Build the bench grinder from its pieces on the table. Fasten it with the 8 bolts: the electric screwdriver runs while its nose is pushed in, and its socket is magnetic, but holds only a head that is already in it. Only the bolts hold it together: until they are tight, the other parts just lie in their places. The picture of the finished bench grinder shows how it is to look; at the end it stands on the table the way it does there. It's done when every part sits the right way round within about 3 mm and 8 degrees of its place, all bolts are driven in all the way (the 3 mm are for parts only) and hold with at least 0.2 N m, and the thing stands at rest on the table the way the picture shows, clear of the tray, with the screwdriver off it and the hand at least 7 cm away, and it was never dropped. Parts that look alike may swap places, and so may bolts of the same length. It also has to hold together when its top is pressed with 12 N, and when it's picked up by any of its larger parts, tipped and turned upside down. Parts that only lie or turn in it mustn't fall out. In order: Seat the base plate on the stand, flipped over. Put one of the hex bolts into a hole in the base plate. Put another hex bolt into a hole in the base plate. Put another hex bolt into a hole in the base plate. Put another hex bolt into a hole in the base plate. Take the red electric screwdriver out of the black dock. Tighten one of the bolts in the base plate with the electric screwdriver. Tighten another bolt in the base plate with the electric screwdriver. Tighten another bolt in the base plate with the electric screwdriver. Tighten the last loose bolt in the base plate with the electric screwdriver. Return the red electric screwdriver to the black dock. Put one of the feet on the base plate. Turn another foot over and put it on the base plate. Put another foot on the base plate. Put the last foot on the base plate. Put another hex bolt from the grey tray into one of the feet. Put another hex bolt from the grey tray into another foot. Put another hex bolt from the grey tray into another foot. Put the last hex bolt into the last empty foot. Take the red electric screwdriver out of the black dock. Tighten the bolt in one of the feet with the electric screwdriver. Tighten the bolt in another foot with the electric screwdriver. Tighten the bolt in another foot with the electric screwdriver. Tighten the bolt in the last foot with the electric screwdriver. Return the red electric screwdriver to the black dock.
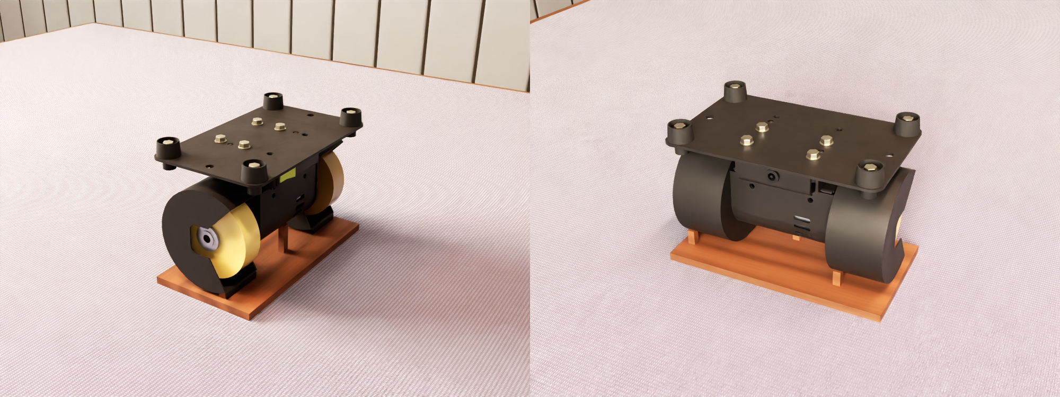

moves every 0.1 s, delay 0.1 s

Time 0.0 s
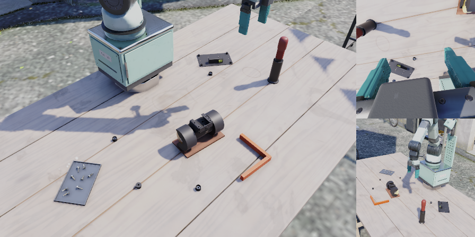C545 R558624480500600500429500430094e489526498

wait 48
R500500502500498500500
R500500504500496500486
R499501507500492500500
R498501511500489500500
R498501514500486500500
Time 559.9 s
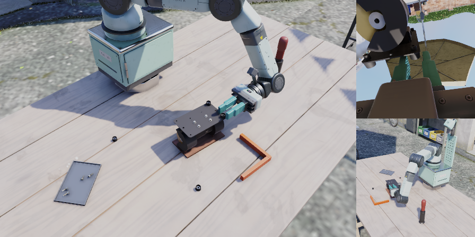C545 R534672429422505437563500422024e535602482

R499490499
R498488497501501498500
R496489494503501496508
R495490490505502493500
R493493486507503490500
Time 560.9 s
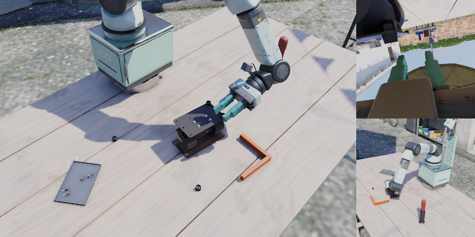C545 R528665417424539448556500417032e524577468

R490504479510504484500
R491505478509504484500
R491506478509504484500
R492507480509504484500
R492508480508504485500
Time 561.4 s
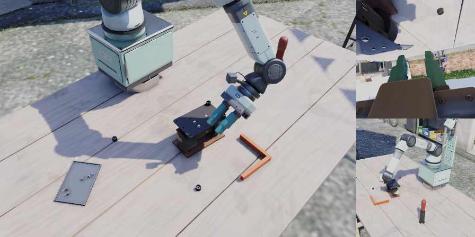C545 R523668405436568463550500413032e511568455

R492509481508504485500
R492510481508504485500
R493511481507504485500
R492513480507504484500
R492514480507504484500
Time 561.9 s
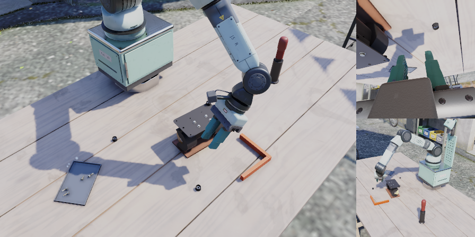C545 R519673395455587479543500410032e497566443

R493515480506504484500
R493516480506504483500
R492518479507504483500
R494517480506503484500
R495516482505503486500
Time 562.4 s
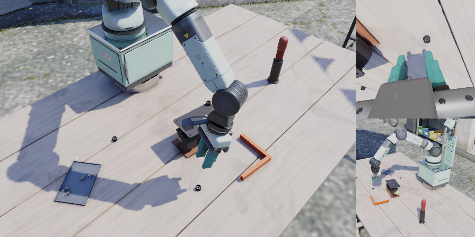C545 R515682384482598493536500407032e480572430

R495514485504503488500
R496512489503502490500
R498508493502502493500
R498504496
R499502498500500499500
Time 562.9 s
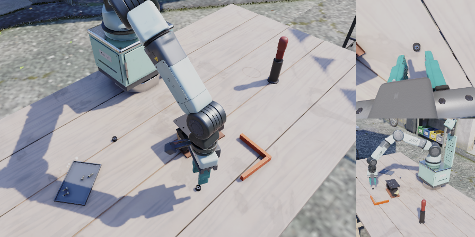C545 R513688378500600500532500405032e471578425

R500501499500500499500
hold
hold
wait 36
R500501500500500500496
R499506500
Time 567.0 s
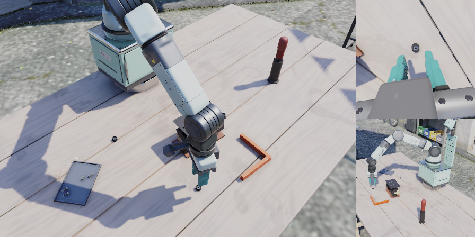C545 R513688377500600500532500405032e470578425

R499512500
R499519500
R499524500
R499523500
R500518500
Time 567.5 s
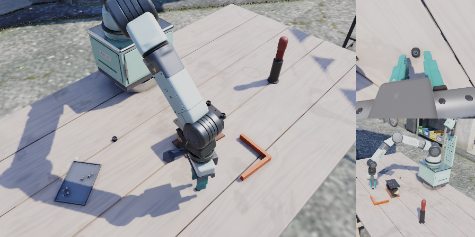C545 R513697377500600500532500405028e472585423

R500511500
R499506500
R499503500
R500502500
hold
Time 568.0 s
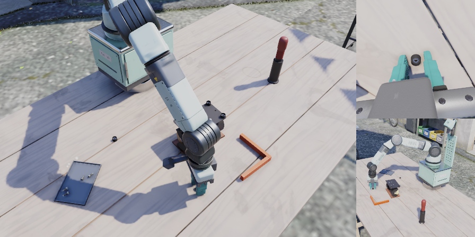C545 R513701377500600500532500405028e472588422

R500500500500500500472
hold
hold
hold
hold
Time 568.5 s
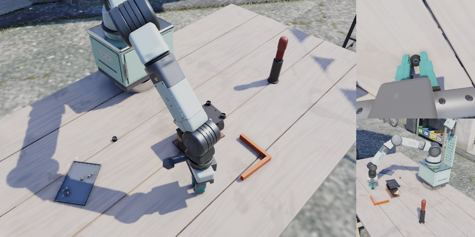C545 R513701377500600500532500405016e472588422

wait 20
R500499500
R500497500
R500494500
R500491500
R499486503500501500500e494489501
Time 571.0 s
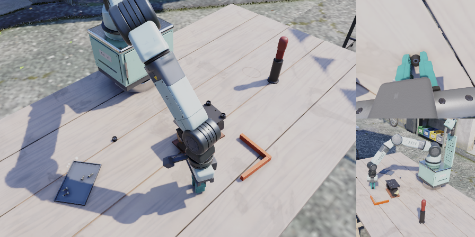C545 R513699377501600500532500405016e472586423

R498481507500502500500
R498477512500504500500
R498472518500505500500
R496470524501507500500
R495468530501509500500
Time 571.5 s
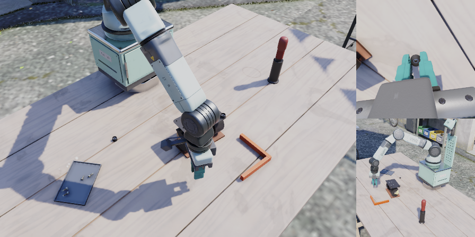C545 R511686385501600500524499403016e469571427

R494470535501511500500
R494472538500512500500
R495480536500511501500
R496486534501510501500
R496492526501508500500
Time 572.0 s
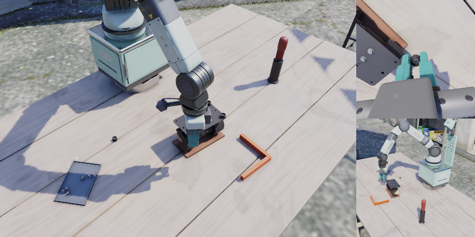C545 R508674404500600499505499400016e469552439

R497496519501506500500
R499500512500504500500
R499502506500502500500
hold
R500500500
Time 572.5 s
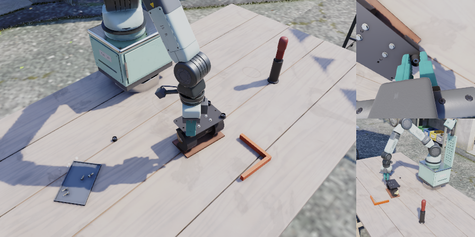C545 R507673410500600500498500400016e470549441

hold
hold
R500500500
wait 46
R500501500
R500503500
R501504500
R501505500
R500505500
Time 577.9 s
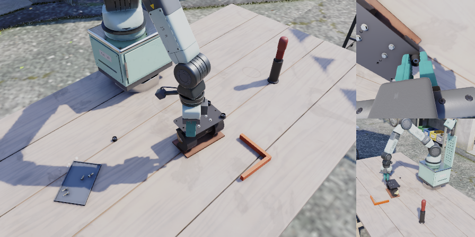C545 R507674410501600500498500400016e470550441

R499505500
R500504500
R500503500
R500500500
hold
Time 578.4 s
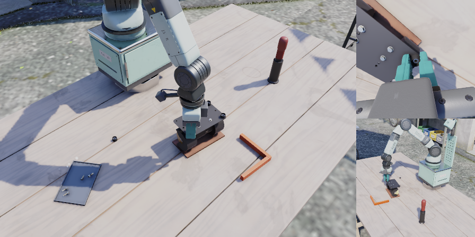C545 R507676410500600500498500400016e471551440

hold
hold
hold
hold
hold
hold
hold
hold
hold
hold
hold
hold
hold
hold
hold
hold
hold
hold
hold
hold
hold
hold
hold
hold
hold
hold
R500500500500500500515
R500500500500500500508
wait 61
R500498500
R500496500
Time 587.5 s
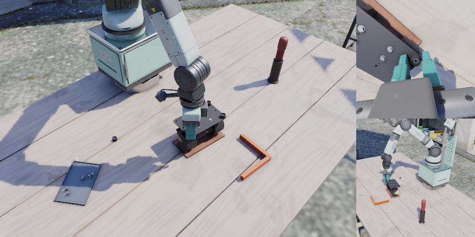C545 R507676410500600500498500400024e471551440

R500494500
R499492500
R494490501500498500500
R488490501500496500508
R479493502500494500500
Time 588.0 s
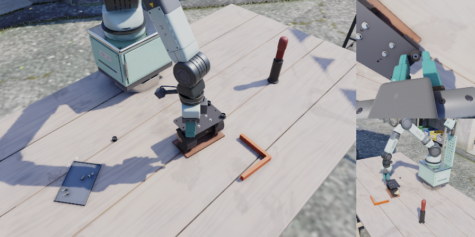C545 R505672410501600500500500400024e467547442

R471497504500492500500
R462500504500490500500
R456504506500488500500
R453507508500487500500
R453508509500486500500
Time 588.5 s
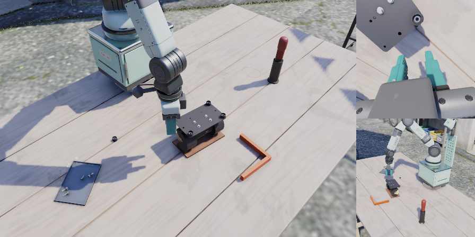C545 R487672412501600500518500402032e454544443

R453510511500486500500
R452512513500485500500
R452515516500485501500
R452519518500485501500
R456520518500486500500
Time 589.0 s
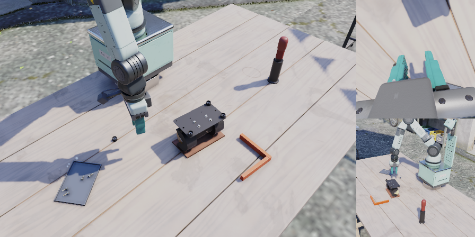C545 R461678418500600500544500410032e441544442

R461518516500487500500
R467516515500489500500
R475513512500491500500
R483509507500494501500
R491505504
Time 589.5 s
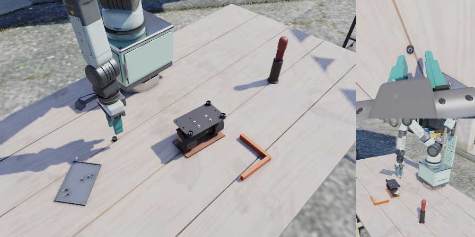C545 R443687426501600500561499421032e437548439

R496503502500499500500
hold
hold
hold
hold
hold
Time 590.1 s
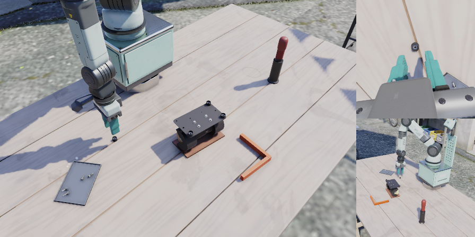C545 R442688426501600500563499422032e437549439

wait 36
R500501500500500500496
R500505500
R500511501
R500519501
R500524500
R500523500
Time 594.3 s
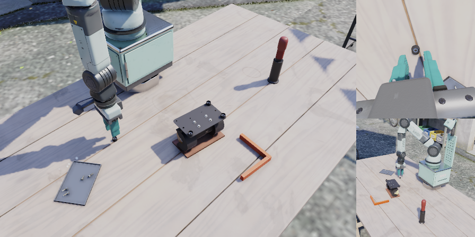C545 R442694427501600500563499422028e445555433

R500518500500500501500
R500512500
R500507500
R499503500500500500500
hold
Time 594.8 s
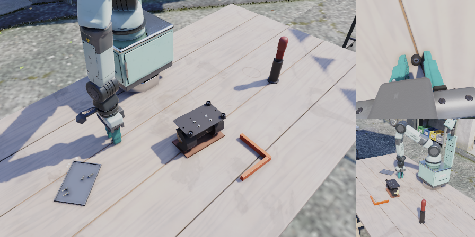C545 R442701427500600500563500422028e451562429

R500501500
R501501500500500500472
hold
hold
hold
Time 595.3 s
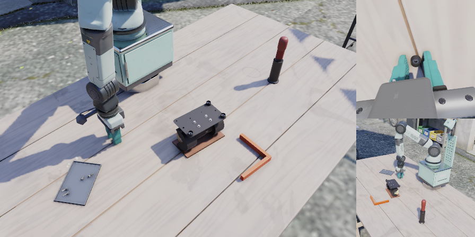C545 R442702427500600500563500422017e452562429

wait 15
R500499500
R499497500
R499495500
R500492500
R503488499
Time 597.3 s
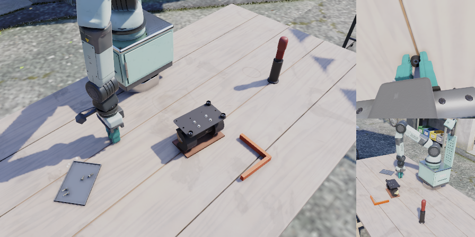C545 R442700427500600500563500422016e450560430

R506484498500499500500
R513480497500497500500
R521477496500495500500
R531473495500494500500
R539471495501493500500
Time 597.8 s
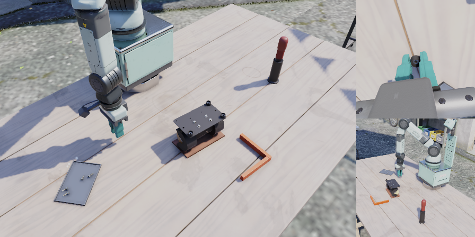C545 R449690425500600500567500425016e445549438

R545473495501492500500
R549474495500491499500
R549478497500491499500
R551480498500491499500
R550486500500491500500
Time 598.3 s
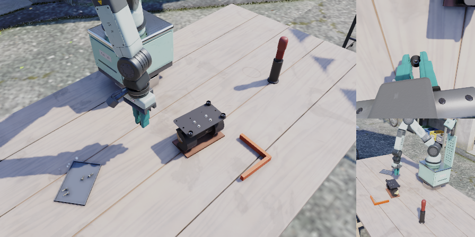C545 R473676423500600500577500436016e448543444

R547491502500491500500
R539497503500493500500
R529500503500495499500
R519501502500496499500
R511502501
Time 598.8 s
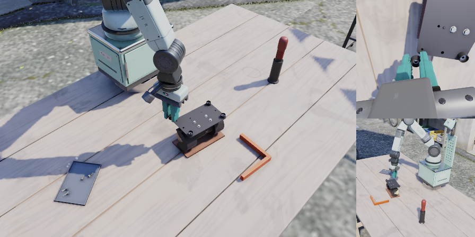C545 R494673425500600500585500447016e457544443

R504502500
hold
hold
R500500500
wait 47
R500501500
R500502500
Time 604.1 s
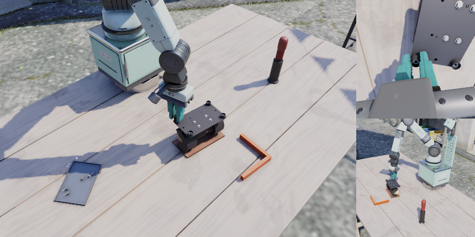C545 R496674425501600500585499448016e458544443

R500504500
R500504500
R500504500
R500504500
R500504500
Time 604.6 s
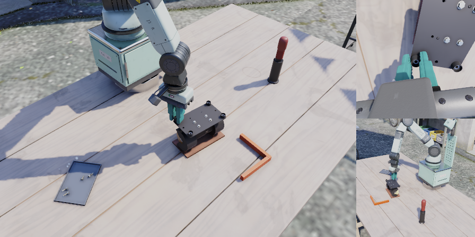C545 R496676425501600500585499448016e459546442

R500504500
hold
R500500500
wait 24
R500500500500500500515
R500500500500500500507
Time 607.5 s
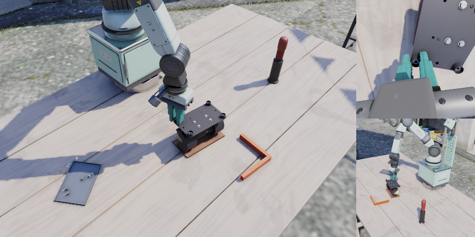C545 R496676425501600500585499448016e460546441

hold
hold
hold
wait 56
R500498500
R500496500
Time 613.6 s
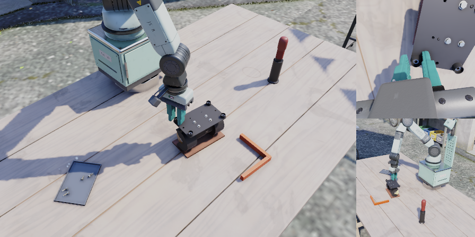C545 R496676425501600500585499448023e460546441

R500493500
R498491498
R494490495500499501500
R489491491500498500506
R482493484500497500500
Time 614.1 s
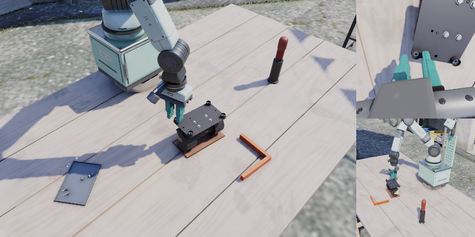C545 R494672423500600500586500449023e455544443

R473497477500495500500
R466501472500494500500
R460504469500493500500
R457506468500493500500
R455508469500493500500
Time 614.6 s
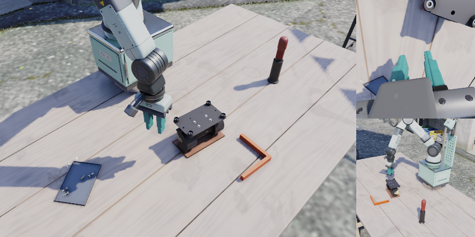C545 R475672408500600500591500459029e438548439

R455510472500493500500
R454511473500493500500
R453512475500494500500
R454513477499494500500
R452515478499493501500
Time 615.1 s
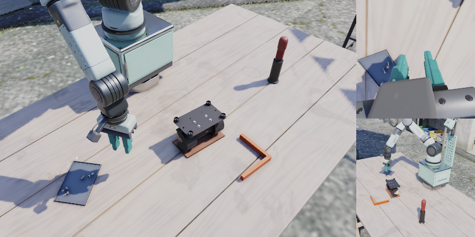C545 R451678393501600500596500471029e420558437

R453516479500493501500
R452517481500494500500
R455516484500495500500
R461514487500496500500
R471510490499496500500
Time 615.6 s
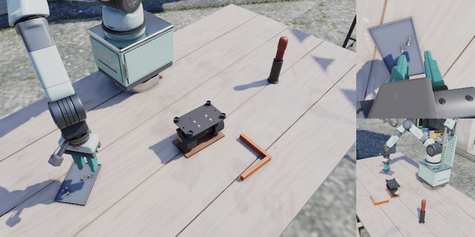C545 R427687384500600501598500481029e406570436

R481507494
R490504496
R495502498500499501500
hold
R500500500500500500500
